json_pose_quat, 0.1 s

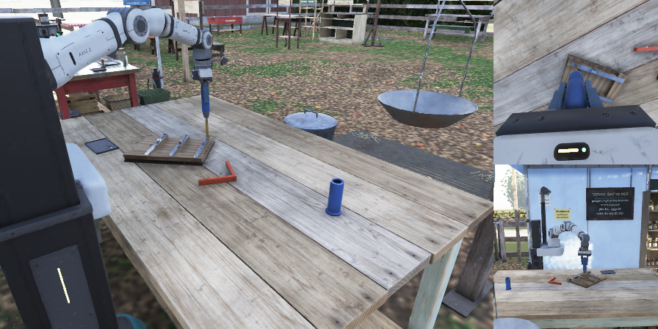R 397 -674 211, -1 -2 -100, -94 33 0, 32. Base. Camera -817 8 578, 73 -53 -44, -59 -81 0
{"arm": {"position": [0.397, -0.674, 0.211], "rotation": [0.010, 0.577, -0.817, 0.008], "gripper": 0.032}, "base": [0.000, 0.000, 0.000]}

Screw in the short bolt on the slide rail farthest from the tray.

{"arm": {"position": [0.398, -0.674, 0.210], "rotation": [0.010, 0.577, -0.817, 0.007], "gripper": 0.000}}
